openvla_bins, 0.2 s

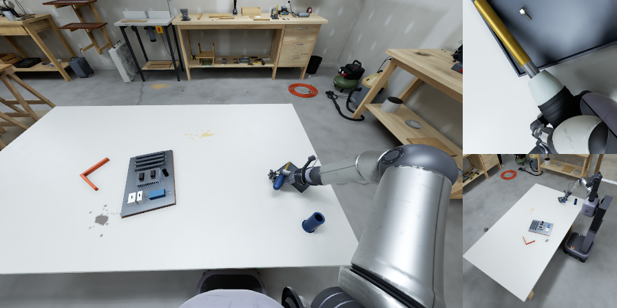R 185 76 717, -80 -40 44, -4 77 64, 0, tips 14 54 98, 17 61 105, 4 33 102, -11 49 102. Base. Head 0 50. Camera 1411, 0 -65 -76

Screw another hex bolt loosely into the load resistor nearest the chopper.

128 125 126 137 119 144 0 128 128 128 128 128 128 128 128 128 128 128 128 128 128 128 128 128
